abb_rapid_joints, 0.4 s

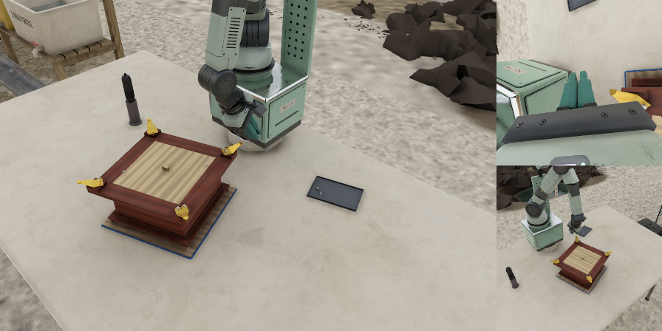R joints -44 31 -17 137 41 44 64, 179 154 937, -47 12 -88, 86 30 -42, 6. Camera 862 762 1583, -56 -52 -64, -68 73 0
MoveAbsJ [-43.7,30.7,-16.6,137.2,41.1,44.2,64.2], vmax, fine, tool0;
g_MoveTo 6.0;

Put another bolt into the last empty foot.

MoveAbsJ [-44.5,30.0,-30.4,135.8,27.9,43.6,77.2], vmax, fine, tool0;
g_MoveTo 0.0;
